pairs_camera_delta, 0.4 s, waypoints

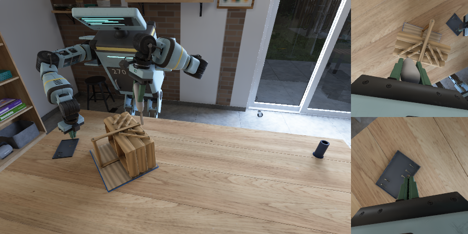R -556 101 1028, -28 70 66, 53 -46 71, 2. L -154 -81 774, -20 90 40, -61 -43 67, 33. Base. Camera 1468, 0 -84 -54

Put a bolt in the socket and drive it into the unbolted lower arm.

R: position x=+9 y=-24 z=+9 rotation rx=+7.3 ry=+15.7 rz=+19.0 grip=+2 | L: position x=+0 y=-1 z=+0 rotation rx=-0.1 ry=+0.0 rz=+0.0 grip=-33 | base forward=+0 left=+0 turn_left=+0.0
